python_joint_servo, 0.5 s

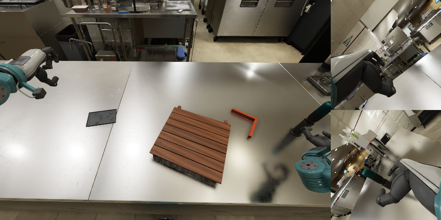R joints 76 77 -125 105 -22 -85 -121, 453 -570 147, 98 -19 -3, -19 -96 -20, 29, tips 16 16 107, 16 78 107, 6 43 74. L joints 25 42 6 117 31 -56 16, 588 380 315, 64 -1 -77, -77 0 -64, 30, tips 16 -16 107, 16 -78 108, 6 -44 74. Torso joints 297. Base. Head 0 48. Camera 151 0 590, 67 0 -74, 0 -100 0
right.servo_j([1.326, 1.337, -2.189, 1.841, -0.385, -1.476, -2.107])
right.gripper.move(0.029)
right.move_thumb(0.016, 0.016, 0.107)
right.move_index(0.016, 0.078, 0.107)
right.move_middle(0.006, 0.043, 0.074)
left.servo_j([0.443, 0.729, 0.099, 2.037, 0.545, -0.974, 0.282])
left.gripper.move(0.030)
left.move_thumb(0.016, -0.016, 0.107)
left.move_index(0.016, -0.078, 0.108)
left.move_middle(0.006, -0.044, 0.074)
torso.move(0.297)
base.move(0.000, 0.000, 0.000)
head.move(-0.001, 0.839)

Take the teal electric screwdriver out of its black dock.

right.servo_j([1.213, 1.304, -2.195, 1.448, -0.685, -1.346, -1.864])
right.move_middle(0.006, 0.043, 0.073)
left.servo_j([0.442, 0.729, 0.099, 2.037, 0.544, -0.974, 0.283])
left.move_thumb(0.016, -0.015, 0.107)
left.move_middle(0.006, -0.043, 0.074)
